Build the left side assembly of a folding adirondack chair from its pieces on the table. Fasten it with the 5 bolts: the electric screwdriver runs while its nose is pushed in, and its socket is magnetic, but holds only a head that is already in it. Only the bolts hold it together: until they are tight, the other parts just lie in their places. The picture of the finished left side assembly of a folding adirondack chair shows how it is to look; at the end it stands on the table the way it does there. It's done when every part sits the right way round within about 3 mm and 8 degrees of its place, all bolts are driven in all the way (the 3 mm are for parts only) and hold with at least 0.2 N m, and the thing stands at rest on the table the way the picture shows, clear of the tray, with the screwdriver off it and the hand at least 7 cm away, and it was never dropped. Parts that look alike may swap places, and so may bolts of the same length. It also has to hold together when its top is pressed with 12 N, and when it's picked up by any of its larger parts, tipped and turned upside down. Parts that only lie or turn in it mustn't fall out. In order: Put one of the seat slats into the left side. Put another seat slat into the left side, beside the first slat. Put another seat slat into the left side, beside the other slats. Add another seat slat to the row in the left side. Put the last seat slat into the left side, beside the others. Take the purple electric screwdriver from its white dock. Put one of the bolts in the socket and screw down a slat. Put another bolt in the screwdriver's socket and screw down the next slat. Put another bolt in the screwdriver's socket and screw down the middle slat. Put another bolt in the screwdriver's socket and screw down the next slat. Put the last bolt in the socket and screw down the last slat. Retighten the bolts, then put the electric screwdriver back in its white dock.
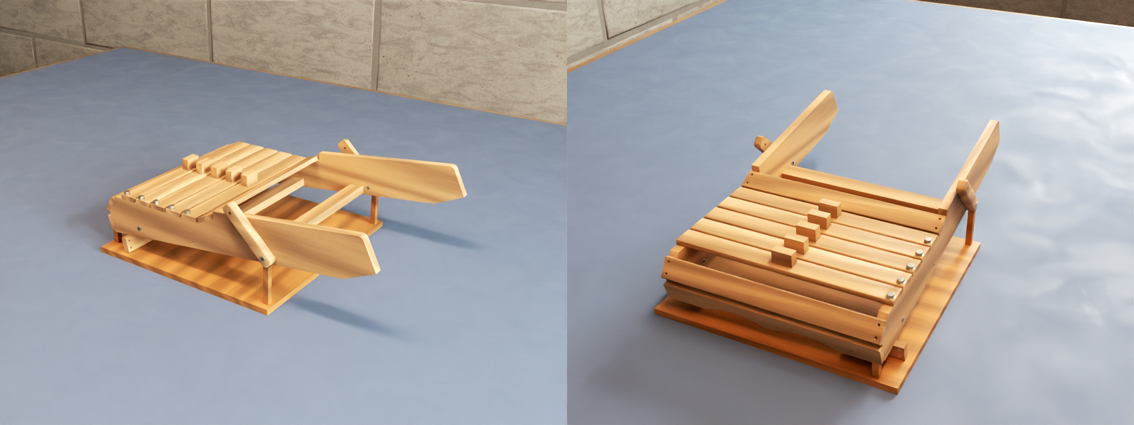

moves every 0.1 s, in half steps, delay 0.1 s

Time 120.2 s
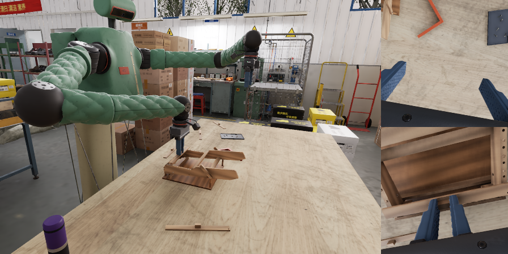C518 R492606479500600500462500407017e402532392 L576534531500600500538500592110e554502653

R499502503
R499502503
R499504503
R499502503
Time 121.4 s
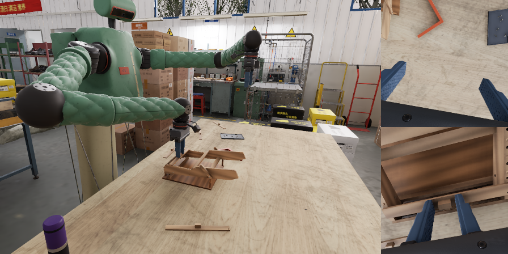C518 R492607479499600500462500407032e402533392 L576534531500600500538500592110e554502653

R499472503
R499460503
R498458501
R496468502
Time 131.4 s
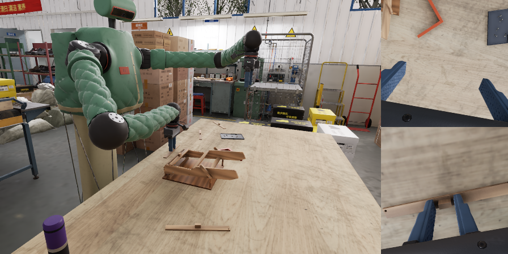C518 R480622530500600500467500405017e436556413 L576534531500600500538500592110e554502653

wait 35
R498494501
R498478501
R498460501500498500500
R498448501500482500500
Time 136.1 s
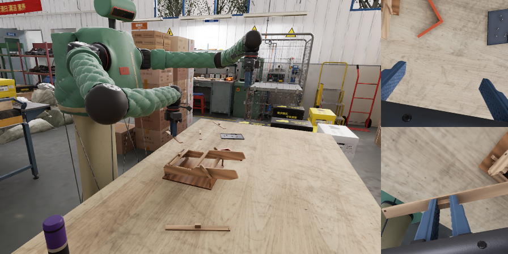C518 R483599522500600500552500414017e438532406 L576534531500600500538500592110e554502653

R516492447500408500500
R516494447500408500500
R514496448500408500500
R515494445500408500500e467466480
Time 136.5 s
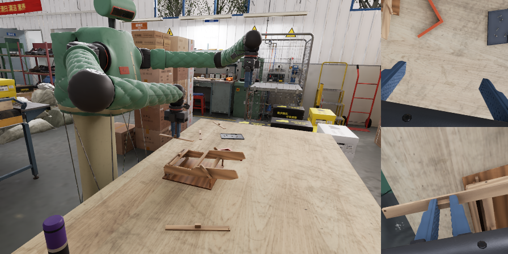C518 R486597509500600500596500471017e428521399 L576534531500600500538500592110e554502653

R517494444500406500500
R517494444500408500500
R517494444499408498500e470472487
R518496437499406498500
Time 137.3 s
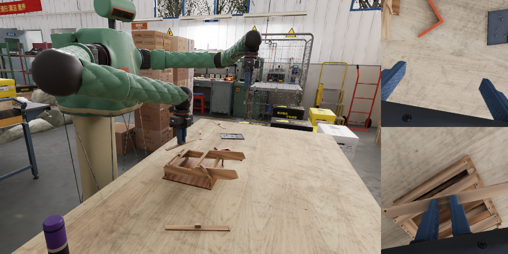C518 R494596485500600500560500580017e414511393 L576534531500600500538500592110e554502653

R512518462500470500500
R506524480
R503520492
R498512501497500499500
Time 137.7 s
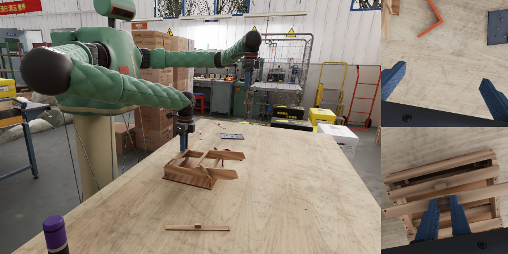C518 R497600477500600501539499592017e410511392 L576534531500600500538500592110e554502653

hold
hold
R499496503500498500500
hold
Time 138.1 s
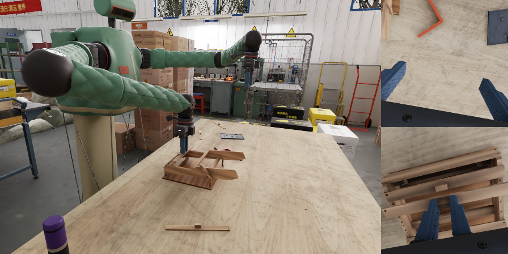C518 R497602476500600500539500592017e410512392 L576534531500600500538500592110e554502653

hold
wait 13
R499498503
R499502503
R501506502
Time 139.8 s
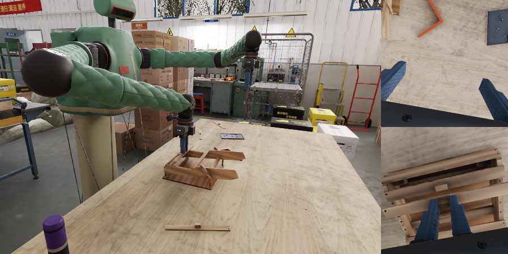C518 R497602477500600500538500593017e410512392 L576534531500600500538500592110e554502653

R501510502
R498512501
R498510501
R498508501
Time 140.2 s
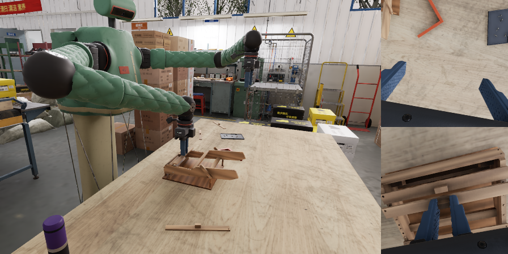C518 R497605476500600500538500593017e411513392 L576534531500600500538500592110e554502653

R499506503
R499506503
R499504503
R499502503
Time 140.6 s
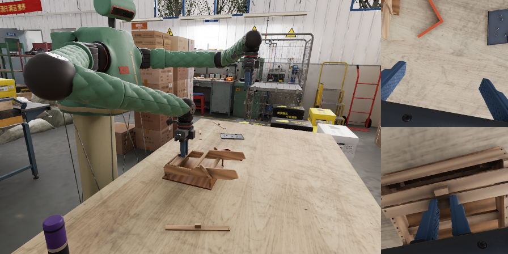C518 R497607476500600500538500593017e411514392 L576534531500600500538500592110e554501653

R499500503
R499502503
R499500503
R499498503500500500515
hold
R499496503
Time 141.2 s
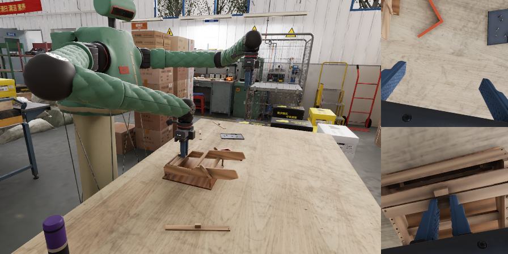C518 R497607476500600500538500593018e411514392 L576534531500600500538500592110e554502653

hold
hold
R499486503
R499472503
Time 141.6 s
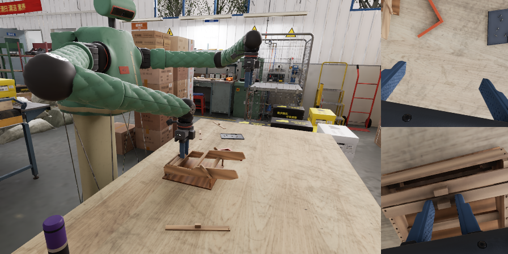C518 R497607476500600500538500593032e411514392 L576534531500600500538500592110e554502653

R499460503e506482499
R499458503
R499468503
hold
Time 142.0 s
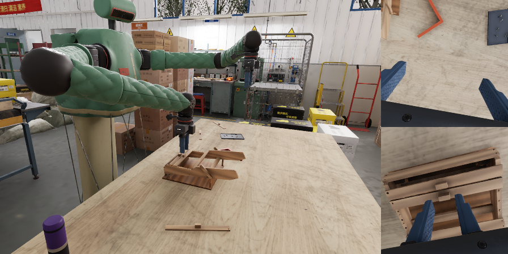C518 R497600476500600500538500592032e410511391 L576534531500600500538500592110e554503653

hold
hold
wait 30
R498496501 L497496503
R501486493 L490494513
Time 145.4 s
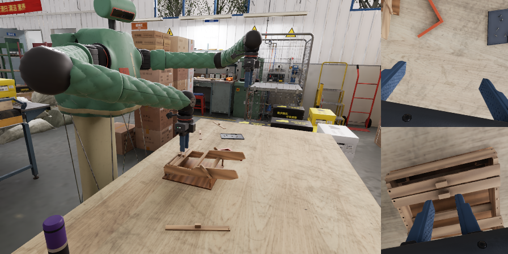C518 R497599476500600500538500593032e410510391 L576534531500600500538500592110e554503653

R502474479500502500505 L483494525500500500460
R504472455500508500500 L469512544500498500460
R507476431499516498500 L458536558500496500460
R510484415500524500497 L452554565500494500500
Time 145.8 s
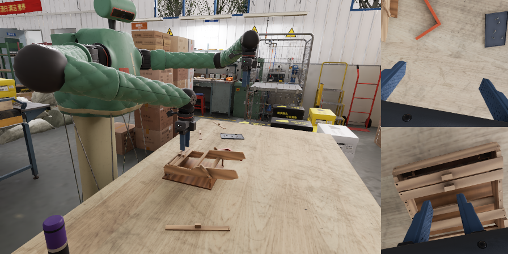C518 R498596471500600500540500592037e406509390 L573534535500600500538499593110e553503658

R513488405500530500500 L451562568500492500500
R512492403498534501500e466494493 L451566568498490501500e483536565
R512494403498536501500 L450566566499490503460
R513494400498540501500 L451566568501490502460
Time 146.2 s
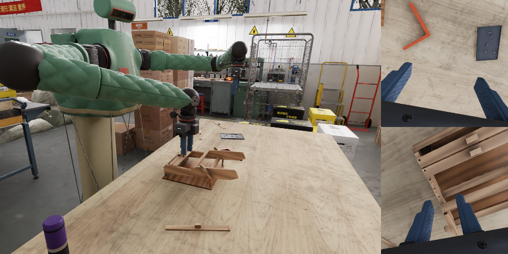C518 R500594450500600500560500580034e393508388 L562549550501600500531500595072e548512677

R513492405500542500500 L452560565500490500470
R510498404499542498500e484498498 L452566565500488500500
R509498406499542498500 L451568563500488500500
R510500404498544501500 L452568565500488500500
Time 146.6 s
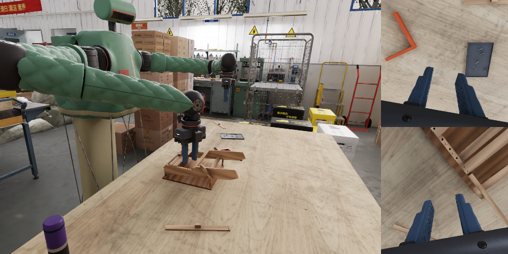C518 R502593432500600501579500562034e388507387 L553561561501600500525500597034e544517687

R512504403498544501500 L450570566501488502500
R513506405498542501500 L452568565499488503500e464524557
R511508406499542498500 L452566565498488501500
R512512407499538498500 L452566565500490500500
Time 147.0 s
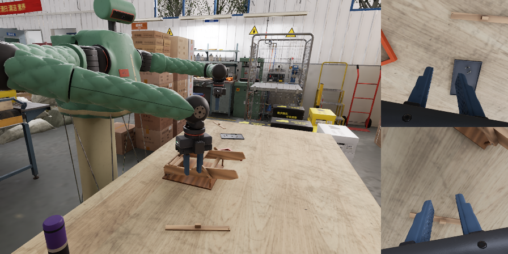C518 R505595409499600500595500532034e384507387 L542577576500600500516500599034e535523704

R511520406498536501500 L450572564500490500500
R512528414498532501500 L452568560500490500500
R509538426499526498500 L457570561500490500500
R504546446499520498500 L457570561500492500500
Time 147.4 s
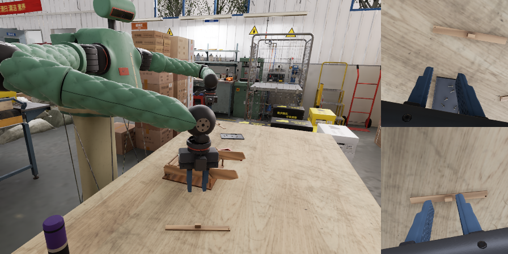C518 R507599393499600500600501510034e386509387 L534590586500600500509500600034e528527713

R501550467498514501500 L459568560500492500500
R501542488 L463560549e469510533
R499530498 L470554537500496500500
R498514501499500498500 L482542523
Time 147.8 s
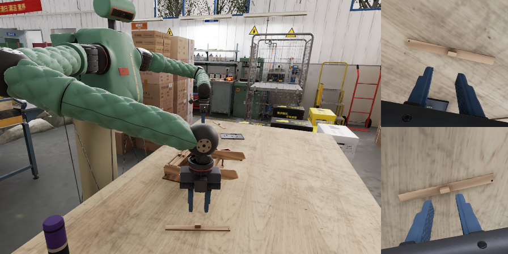C518 R508610384499600500600501499034e389512387 L525605599500600500504500600034e518530724

R499504503 L489532514
L496516506
L499504503
hold
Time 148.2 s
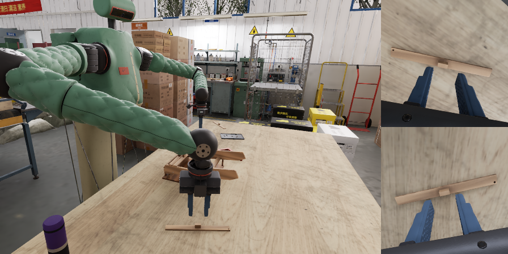C518 R508611384500600500600500499034e389513387 L523611601500600500503500600034e517531725

hold
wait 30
L498508501
L497522499
L497536499
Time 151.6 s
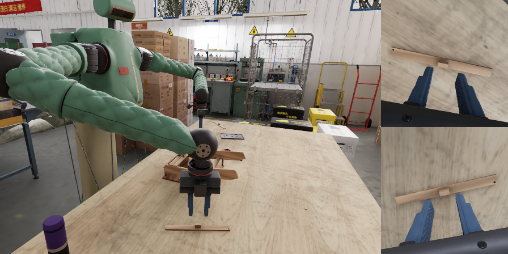C518 R508611384500600500600500499034e389513387 L523612601500600500503500600034e517533724

L499544498
L499542498
L498530501
L499516503
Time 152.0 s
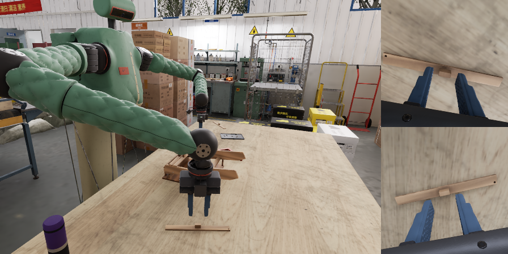C518 R508611384500600500600500499034e389513387 L523620600500600500503500600034e518536723

Le508500494
hold
L498498501498500501466
hold
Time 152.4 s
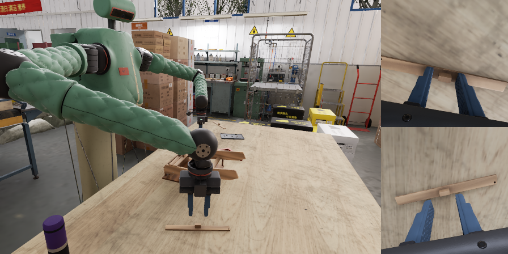C518 R508611384500600500600500499034e389513387 L523623600500600500503500600034e518536722

hold
L499498503
hold
hold
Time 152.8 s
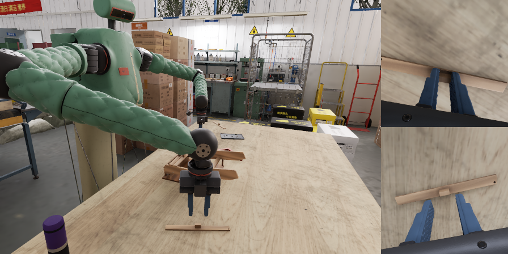C518 R508611384500600500600500499034e389513387 L523623600500600500503500600017e518536723

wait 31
L499486503
L498466501
L497442493
L495424478500502500500
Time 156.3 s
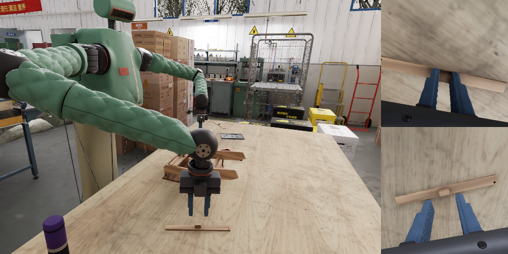C518 R508611384500600500600500499034e389513387 L522618600500600499503501600017e518535723

L493420455500504500500
L488428433502506499500e557498431
L484444413500508500500
L482458405500508500500
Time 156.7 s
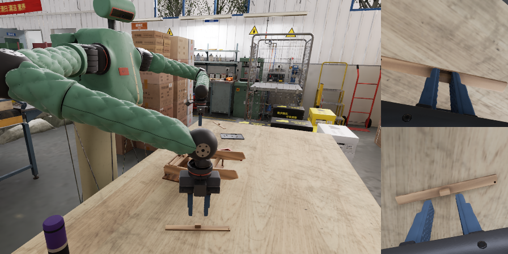C518 R508611384500600500600500499034e389513387 L521604589501600500506500600017e524533717

L480470401500508500500
L480476401500508500500e561518386
L479484404500510500500
L481488403498510501500
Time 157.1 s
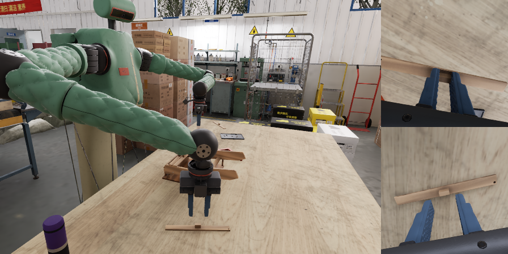C518 R508612384500600500600500499034e389513387 L517598569500600500512500599017e537536696

L482492401498510501500
L482492401497510499500e536516384
L480494401499510498500
L481496397500510500500
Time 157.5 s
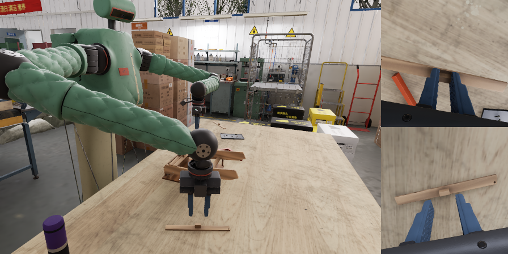C518 R508612384500600500600500499034e388513387 L513597545500600500520500598017e547541666

L482496399500510500500e519512380
L481496397497510499500
L482494399497510499500
L480496400498510501500
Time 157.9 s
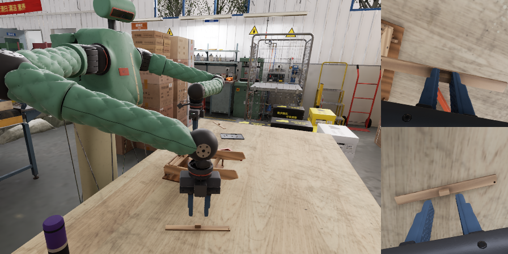C518 R508611384500600500600500499034e388513387 L510597523500600500527500596017e550543643

L480494401500508500500e500502386
L480496400499508498500
L480496400497508499500
L480500400498508501500
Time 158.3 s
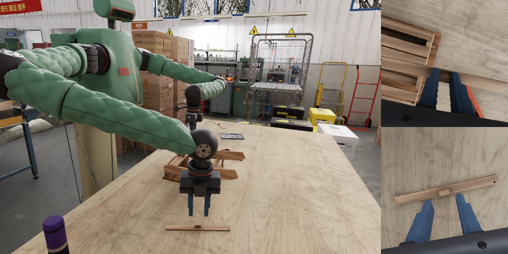C518 R508611384500600500600500499034e388513387 L506596505500600500532500595017e550543626

L482502401498508501500e484504394
L483504407499506498500
L485508417499504498500
L485512432
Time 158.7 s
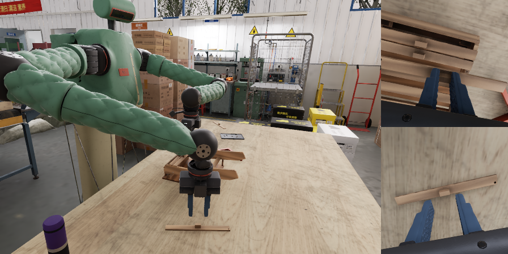C518 R508612384500600500600500499034e388513387 L503598484500600500537500593017e547543605

L491518454497502499500
L493522475
R499496503 L498516490
L497506499
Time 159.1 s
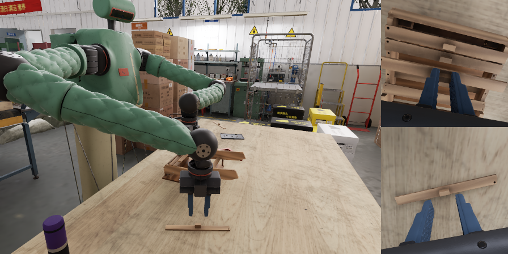C518 R508611384500600500600500499034e388513387 L501602475500600500538500593017e543546595

hold
hold
hold
hold
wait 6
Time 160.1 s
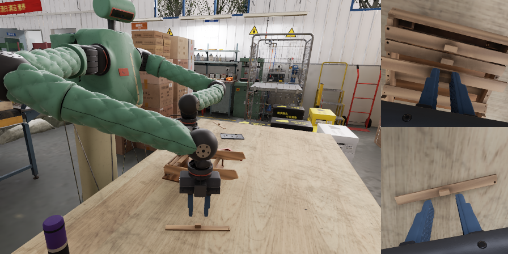C518 R508612384500600500600500499034e388513387 L501603475500600499538500593017e543546594

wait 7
L498502501501500502500
L500508500
L500510500
L499510503
L499510503
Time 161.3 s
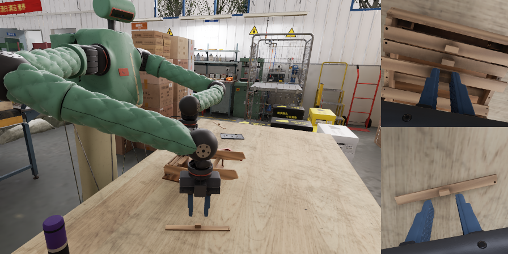C518 R508612384500600500600500499034e388513387 L501604474500600500538500593017e543547594

L499508503
L499506503
L499504503e495498489
L499504503
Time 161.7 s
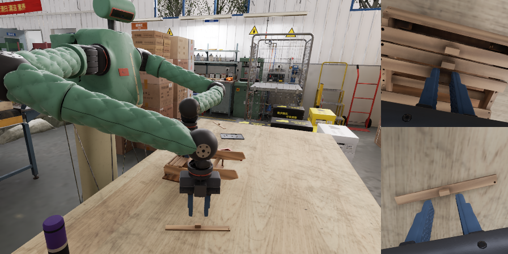C518 R508612384500600500600500499034e388513387 L501607474500600500538500593017e542549594

hold
L499504503
hold
L498502501
L498498501500500500515
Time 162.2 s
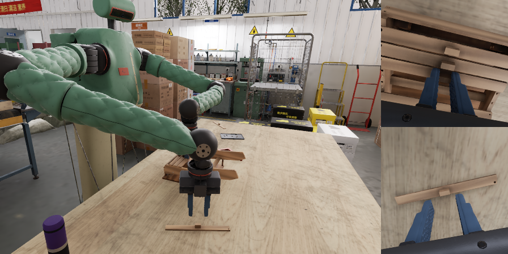C518 R508611384500600500600500499034e388513387 L501607475500600500538500592017e542548594

hold
hold
hold
hold
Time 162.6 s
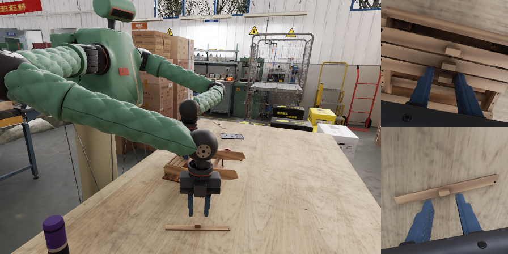C518 R508612384500600500600500499034e388513387 L501608474500600500538500592032e542548594

L499484503
L499472503
L499460503
L497458503
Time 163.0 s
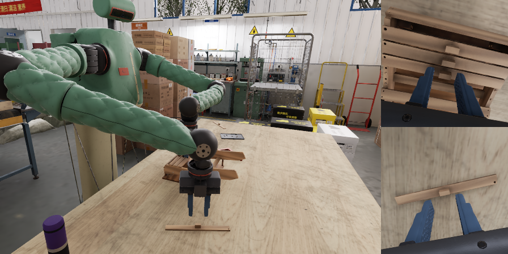C518 R508611384500600500600500499034e388513387 L501604474500600500538500592032e543547594

L499466503
L499484503
hold
hold
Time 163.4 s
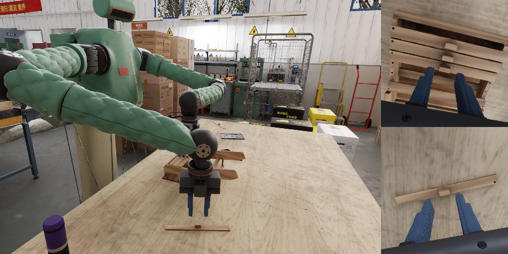C518 R508612384500600500600500499034e388513387 L501599474500600500538500592032e543544594

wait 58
R499500503
R497514503
R497530503
R497542503
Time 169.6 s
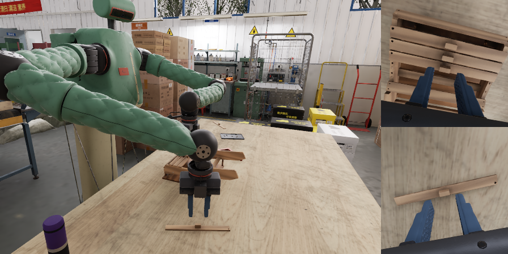C518 R508614384500600500600500499034e389514388 L501599474500600500538500592032e543545594

R500542504
R499532503
R496518502
hold
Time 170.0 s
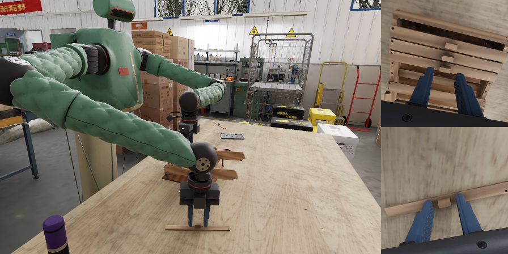C518 R508622384500600500600500499034e391517388 L501600474500600500538500592032e543545594

hold
R499494503500500500466
hold
R501496502
